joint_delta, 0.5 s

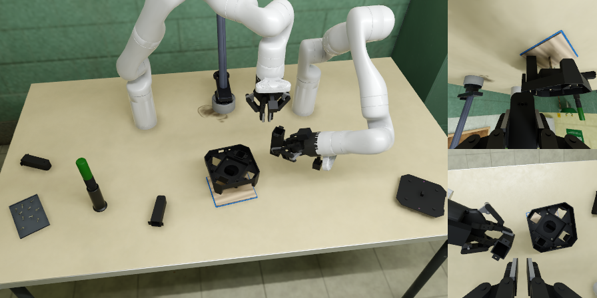R joints 46 34 -4 55 2 90 -52, 429 80 329, 0 1 -100, -6 -100 -1, 12. L joints -3 48 -1 88 -43 90 -34, 437 137 189, -49 -71 -50, 82 -57 0, 29. Camera 1292 -143 1121, -68 7 -73, 12 99 -1

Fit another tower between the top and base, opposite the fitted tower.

R611578710384367548246500 L500500500501500500500471
